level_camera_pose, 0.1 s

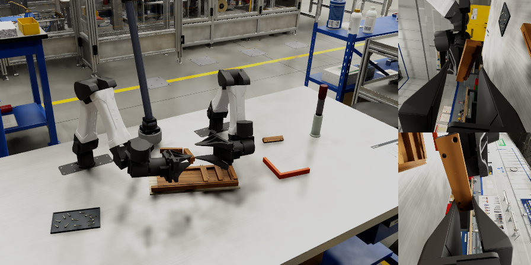R -17 720 1143, 96 8 27, 3 -98 18, 21. L 14 727 1212, -86 -10 -51, -1 99 -17, 46. Camera 873, 1 48 88, 100 -2 0
R496680536596508527503402518021 L503682553414490449499599483046

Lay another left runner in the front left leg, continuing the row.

R496680538595507529503401516011
